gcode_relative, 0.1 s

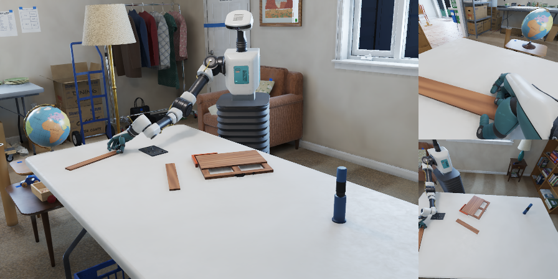R 576 -645 5, 51 -29 -81, -49 -87 0, 30, tips 16 15 107, 16 78 107, 6 44 74, -10 41 66, -21 39 60. Base. Camera 2541 210 692, -94 -16 -29, -16 99 -4

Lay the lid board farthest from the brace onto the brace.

G91 G1 X0.3 Y0.0 Z-2.6 A0.0 B0.0 C0.0 S30.4
